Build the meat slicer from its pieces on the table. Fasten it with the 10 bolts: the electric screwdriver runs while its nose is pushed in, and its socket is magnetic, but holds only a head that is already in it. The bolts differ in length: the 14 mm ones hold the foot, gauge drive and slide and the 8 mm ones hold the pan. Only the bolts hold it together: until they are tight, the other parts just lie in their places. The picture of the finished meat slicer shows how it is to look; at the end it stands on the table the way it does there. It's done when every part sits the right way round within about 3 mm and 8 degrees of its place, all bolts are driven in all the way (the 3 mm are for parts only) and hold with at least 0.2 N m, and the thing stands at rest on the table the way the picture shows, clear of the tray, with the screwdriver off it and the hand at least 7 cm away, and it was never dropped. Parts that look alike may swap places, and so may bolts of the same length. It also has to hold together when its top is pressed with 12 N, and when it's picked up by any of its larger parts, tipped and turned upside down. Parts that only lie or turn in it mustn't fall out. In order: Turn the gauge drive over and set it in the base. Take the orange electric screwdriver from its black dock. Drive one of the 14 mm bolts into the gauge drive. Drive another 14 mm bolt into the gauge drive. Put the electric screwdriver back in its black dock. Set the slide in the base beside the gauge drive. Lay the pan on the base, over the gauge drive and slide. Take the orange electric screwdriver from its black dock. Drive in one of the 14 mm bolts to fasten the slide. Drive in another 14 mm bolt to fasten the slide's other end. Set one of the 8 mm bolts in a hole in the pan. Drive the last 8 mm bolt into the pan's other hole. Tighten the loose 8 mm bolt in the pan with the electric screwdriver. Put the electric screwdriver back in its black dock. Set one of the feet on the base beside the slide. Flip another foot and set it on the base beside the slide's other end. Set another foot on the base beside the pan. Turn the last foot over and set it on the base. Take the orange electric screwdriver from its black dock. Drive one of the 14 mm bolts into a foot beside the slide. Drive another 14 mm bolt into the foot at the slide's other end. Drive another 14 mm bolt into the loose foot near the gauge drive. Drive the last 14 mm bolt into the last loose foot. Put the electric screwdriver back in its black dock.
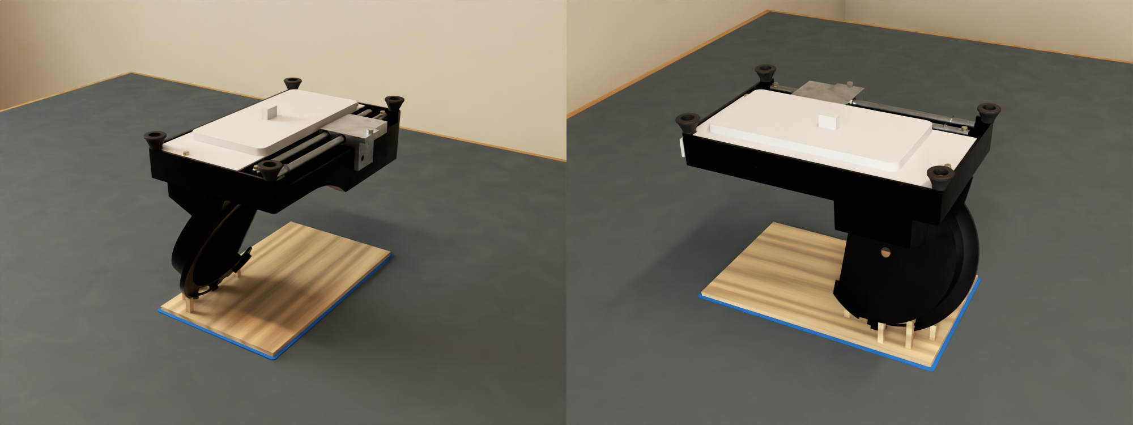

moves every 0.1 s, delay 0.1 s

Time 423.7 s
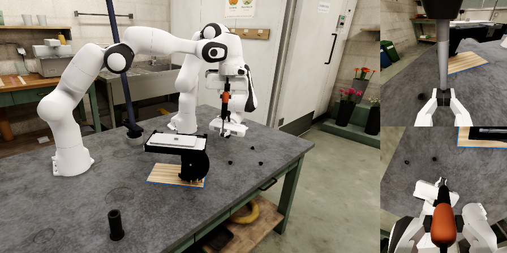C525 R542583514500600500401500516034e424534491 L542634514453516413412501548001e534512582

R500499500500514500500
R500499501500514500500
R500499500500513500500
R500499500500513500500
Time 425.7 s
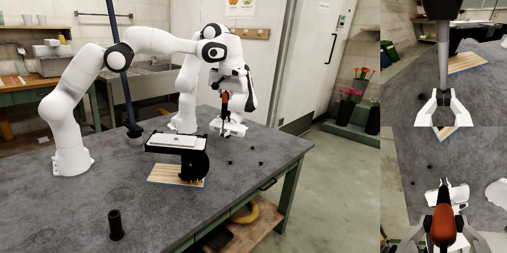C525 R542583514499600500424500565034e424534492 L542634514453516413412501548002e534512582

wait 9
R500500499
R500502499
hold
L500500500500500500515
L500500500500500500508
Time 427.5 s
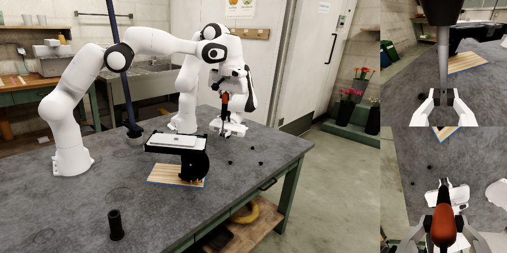C525 R542584513499600500424500565034e424534492 L542634514453516413412500548010e534512582

R500495500
R500493500 L500500501
R500492500 L501501504
R500489501 L504501509500500500505
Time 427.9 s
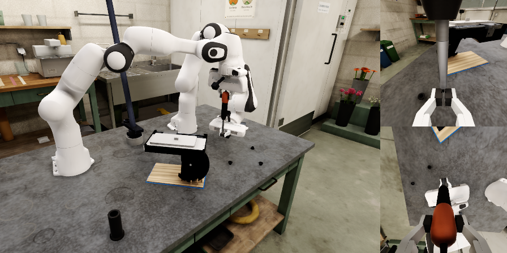C525 R542582514499600500424500565034e424534492 L542634514453516413412501548004e534512583

R500487502 L508501515
R499487502 L509500518
R499491500 L508501518
R500495499 L505501511
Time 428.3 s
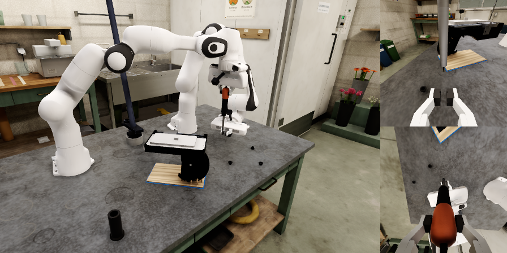C525 R542578514499600500424500565034e424535492 L546634521453516413412501548009e535512585

hold
hold
hold
hold
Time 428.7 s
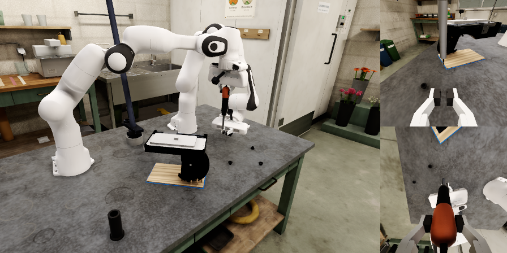C525 R542577514499600500424500565034e425535492 L547634522453516413412500548009e536512586

L500500500
hold
hold
hold
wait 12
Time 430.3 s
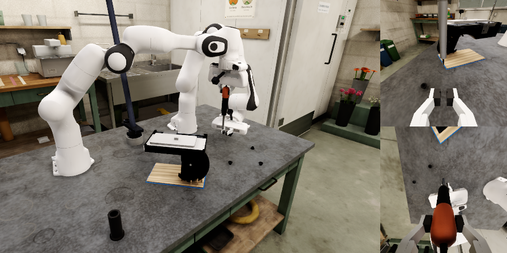C525 R542577514499600500424500565034e425535492 L547634522453516413412500548009e536512586

hold
hold
hold
hold
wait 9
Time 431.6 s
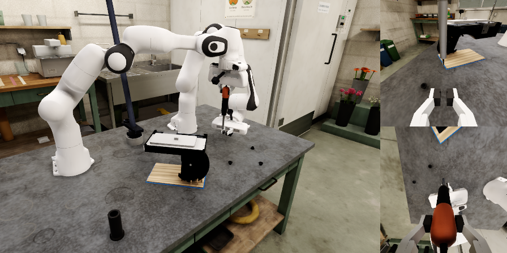C525 R542577514499600500424500565034e425535492 L547634522453516413412500548009e536512586

hold
hold
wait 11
R499498500 L501500501499500500503
R498494497500497500500 L502500504499503498503
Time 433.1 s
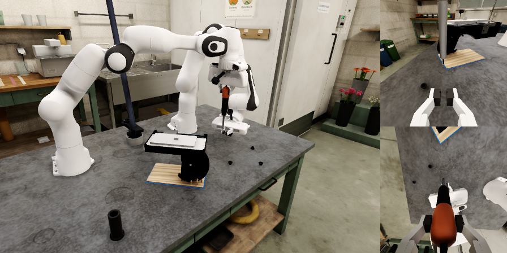C525 R542577514499600500424500565034e425535492 L547634522453516413412501548011e536513586

R496488493500494500500 L503501509498506495497
R491480485500489499500 L506502514496511491500
R486474479500484499500 L508503520494515488500
R482470473500480499500 L509504525493518485500
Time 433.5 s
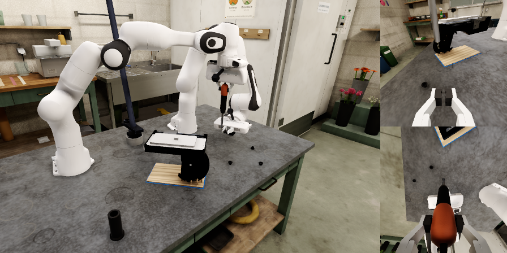C525 R538570508501600500415501552034e420528489 L549635527442517420421514560005e539514587

R479472470500478500500 L509505527493520484500
R477475469500477501500 L510505527493521483500
R478479469500477501500 L511506528492521483500
R478484469499476500500 L511507527492521483500
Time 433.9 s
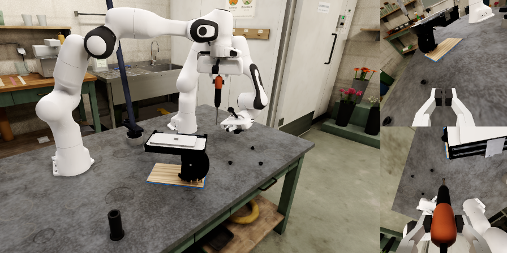C525 R528560496500600500402500520034e409517484 L554637539426524437448539576005e542516588

R478487469499476500500 L511508527493520484500
R479490469500476500500 L511507526493520484500
R480495469500477501500 L512508527493521483500
R482501471499479500500 L512507527493521483500
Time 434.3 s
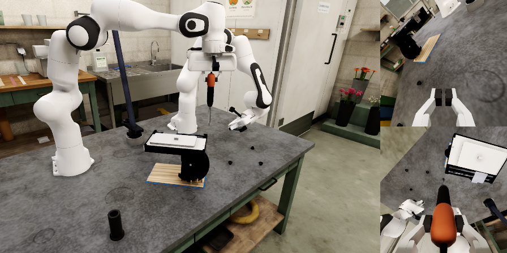C525 R519556483501600500401501484034e399510480 L560640550418536457483557580005e544517589

R485507476499482500500 L512507527493521483500
R489512483500487500500 L512507527493521483500
R494514489500493501500 L512507526493520483500
R498511496 L512507526493520483500
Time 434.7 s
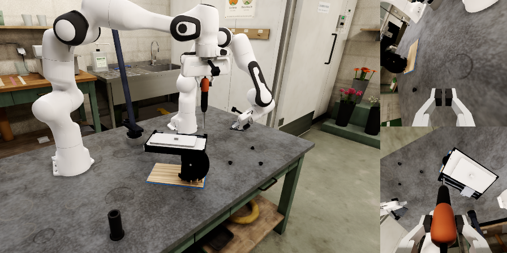C525 R513561476501600500407501464034e393507478 L566643561418552476521567572005e542516589

R500507499500499500500 L512507526493521482500
R500503501 L511506525493520482500
L511506525493520483500
L513506525493520483500
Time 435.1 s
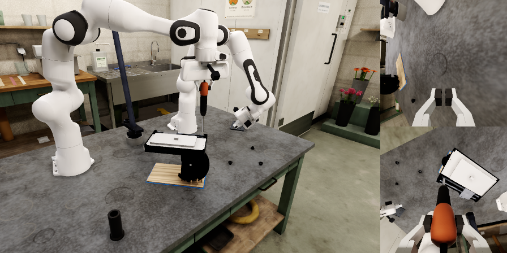C525 R513563475501600500407501463034e393507478 L571646572428569491556565551005e538513591

L514506525493521482500
L513506526493521482500
L512506526493520482500
L511506526493519483500
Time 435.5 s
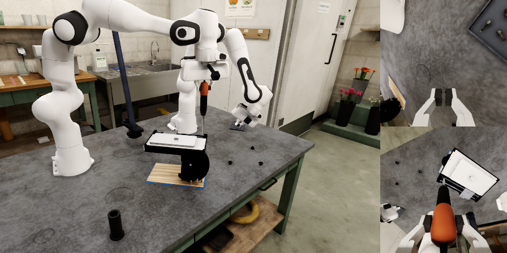C525 R513563475501600500407501463034e393507478 L577648582446584500582552522005e533510593

L512505525493519483500
L512506525493520482500
L513506525493520482500
L513506526493520482500
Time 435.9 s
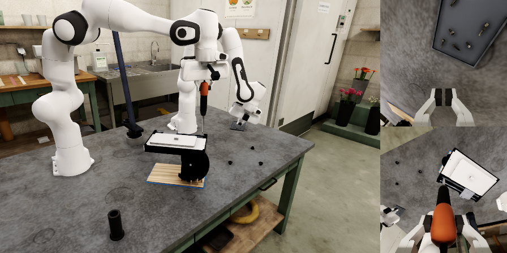C525 R513563475501600500407501463034e393507478 L583651592468595502594532490005e529508596

L513505526493520482500
L510505525494518483500
L509505522495515486500
L506504516496511490500
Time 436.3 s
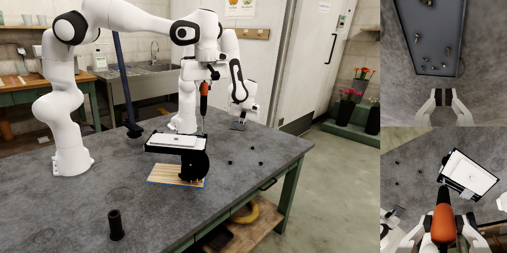C525 R513563475501600500407501463034e393507478 L588653602491600497592507462005e529508600

L504503510497507493500
L502501505
hold
L500500500500500500500
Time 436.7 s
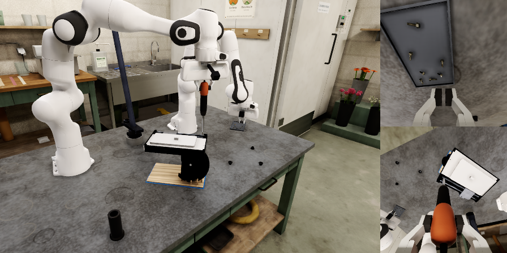C525 R513563475501600500407501463034e393507478 L589653605497600494590500456005e530508602

hold
hold
hold
hold
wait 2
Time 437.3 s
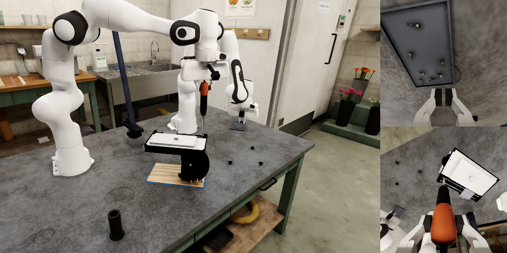C525 R513563475501600500407501463034e393507478 L589653605496600494590500456005e530508602

hold
hold
hold
hold
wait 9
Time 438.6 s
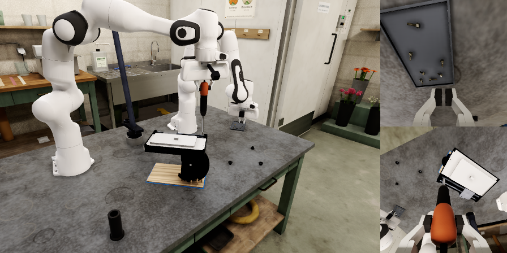C525 R513563475501600500407501463034e393507478 L589653605496600494590500456005e530508602

hold
hold
hold
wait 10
R500500500 L501502501
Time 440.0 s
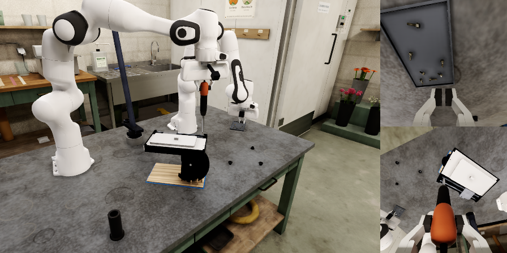C525 R513563475501600500407501463034e393507478 L589653605496600494590500456005e530508602

R501502500 L502506504
R501505500 L502512507501500500500
R500506500 L503516509501501500500
R500505500 L503517508
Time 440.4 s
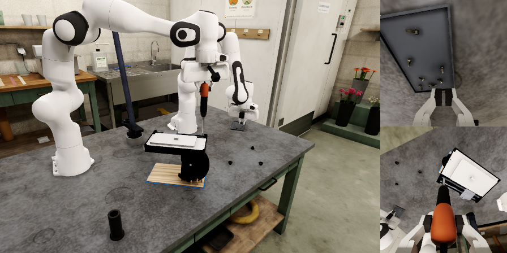C525 R514565475501600500407501463034e393508478 L590658607496600494590501456005e535511604

R500502501 L502514506
R500501501 L500510502
R500501501 L500507501
R500501500 L499505500
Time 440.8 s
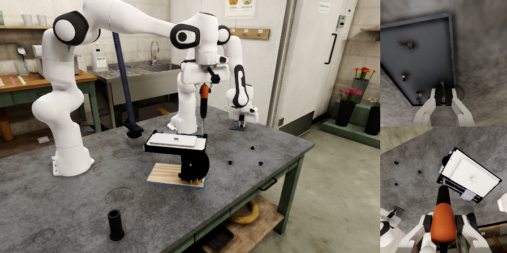C525 R514567476501600500407501463034e393508478 L591663609496600494589501455005e540514606

R500501500
R501501500 L500501500
hold
R500501500
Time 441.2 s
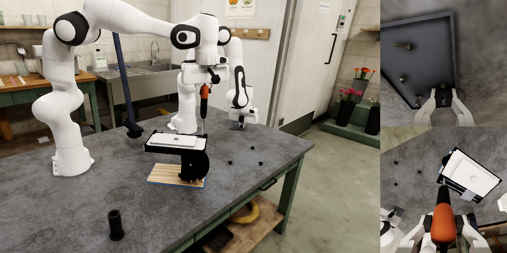C525 R514567476500600500407500463034e394508478 L590664609496600494590501455005e541515606

hold
hold
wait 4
R501500499
R501499499
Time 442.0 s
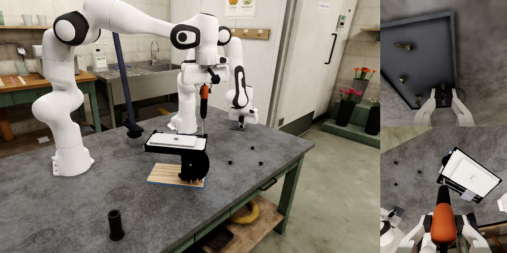C525 R514567476500600500407500463034e394508478 L591663609496600495590501455005e541515606

R500497500
R500496500
hold
R500499500
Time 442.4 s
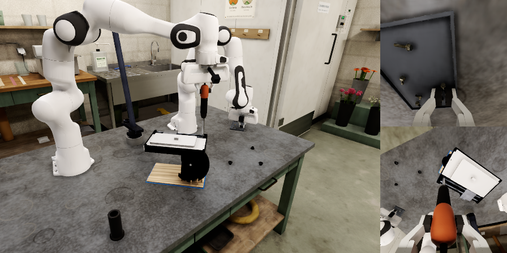C525 R514566476501600500407501463034e394508478 L591663609496600495590501455005e541515606

hold
R500500500
R500500500
R499501500
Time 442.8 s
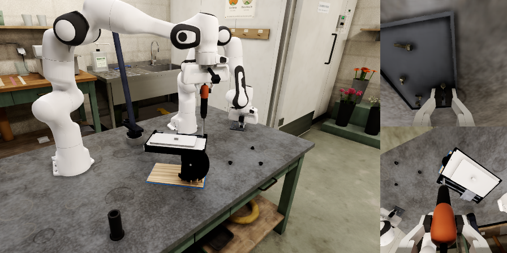C525 R514567476501600500407501463034e394508478 L591663609496600495590501455005e541515606

R499501500
R500501500
hold
hold
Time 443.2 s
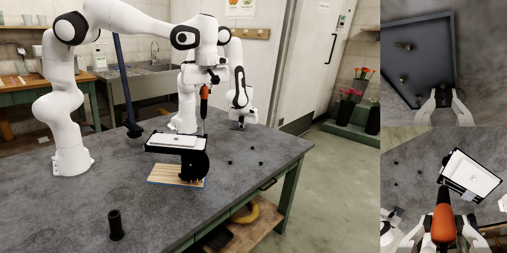C525 R514567476501600500407501463034e393508478 L591663609496600495590501455005e541515606

hold
hold
hold
hold
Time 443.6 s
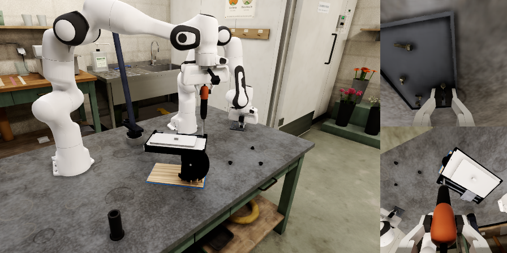C525 R514567476501600500407501463034e393508478 L591663609496600495590501455005e541515606

hold
hold
hold
L501500501
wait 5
L500500500500500500495
hold
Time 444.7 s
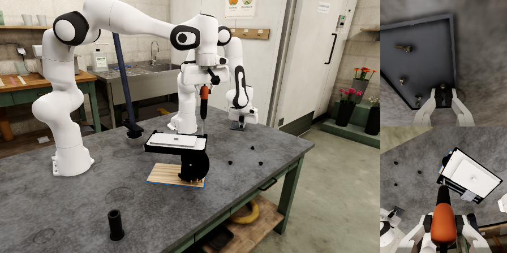C525 R514567476501600500407501463034e393508478 L591664609496600495590501455005e541515606

R499501500
R500503501
R500504501
R500505500
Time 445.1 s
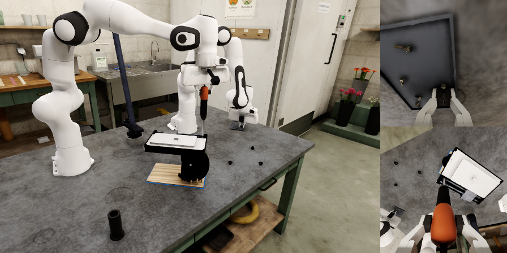C525 R514568476501600500407501463034e394508478 L591664609496600495590501455002e541515606

R500504500
R500505499
hold
R500505500
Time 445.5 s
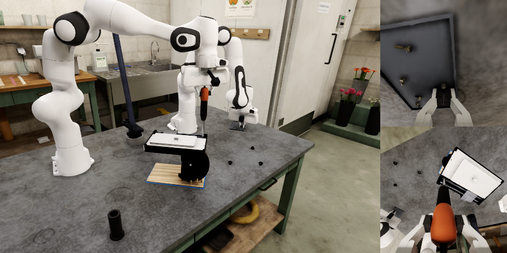C525 R514569476501600500407501463034e394508478 L591663609496600495590501455002e541515606

hold
hold
hold
R500504499
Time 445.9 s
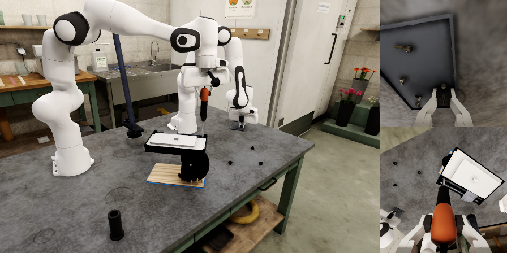C525 R514569476501600500407501463034e394508478 L591663609496600495590501455002e541515606

hold
hold
R500505500
hold
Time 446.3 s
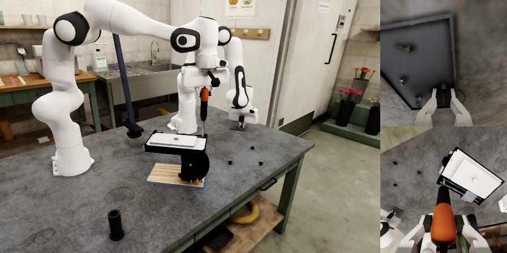C525 R514569476501600500407501463034e394508478 L591663609496600495590501455002e541515606

hold
hold
hold
R500505500
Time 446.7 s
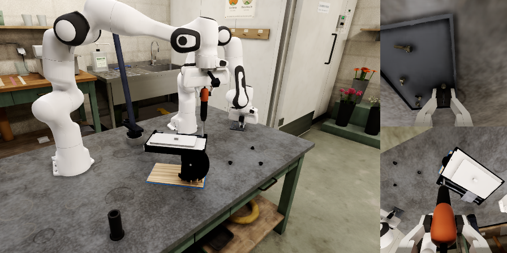C525 R514570476501600500407501463034e394508478 L591663609496600495590501455002e541515606

hold
hold
hold
hold
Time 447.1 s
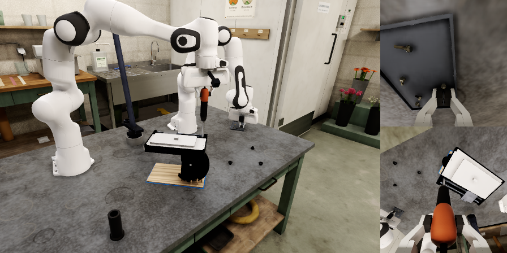C525 R514570476501600500407501463034e394508478 L591663609496600495590501455002e541515606

hold
hold
R500505500
hold
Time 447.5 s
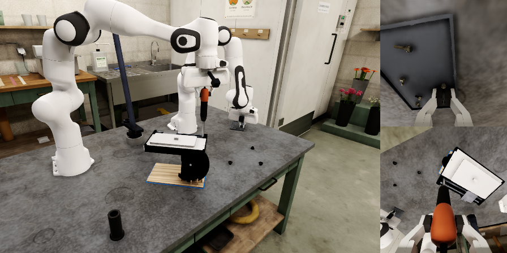C525 R514570476501600500407501463034e394508478 L591663609496600495590501455002e541515606

hold
R501504500
hold
hold
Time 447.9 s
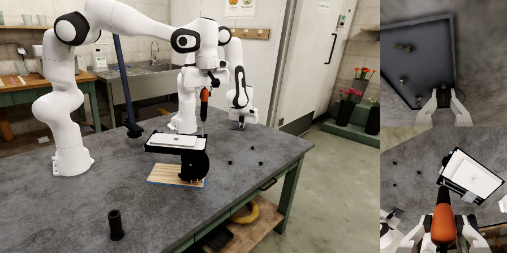C525 R514570476500600500407500463034e394508478 L591663609496600495590501455002e541515606

hold
hold
R500505499
hold
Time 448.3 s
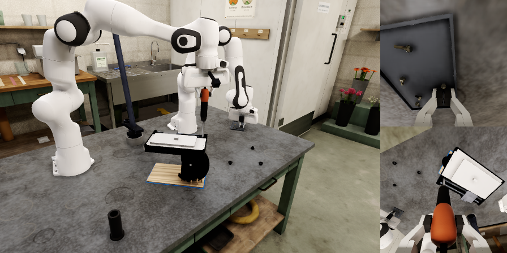C525 R514570476500600500407500463034e394508478 L591663609496600495590501455002e541515606

hold
hold
hold
R500504500
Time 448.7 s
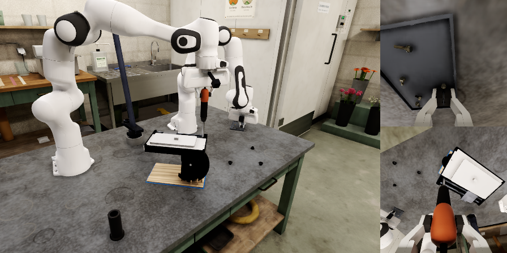C525 R514570476500600500407500463034e394508478 L591663609496600495590501455002e541515606

hold
hold
R500505500
hold
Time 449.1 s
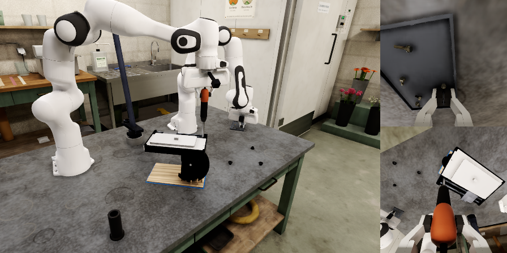C525 R514570476500600500407500463034e394508478 L591663609496600495590501455002e541515606

hold
hold
hold
hold
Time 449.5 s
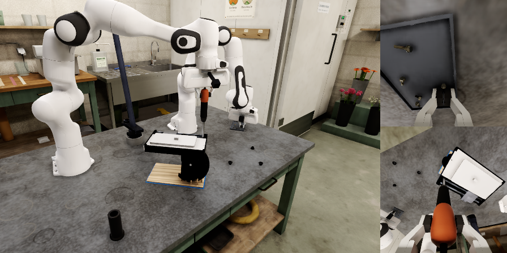C525 R514571476500600500407500463034e394508478 L591663609496600495590501455002e541515606

hold
R500505500
hold
R500504500
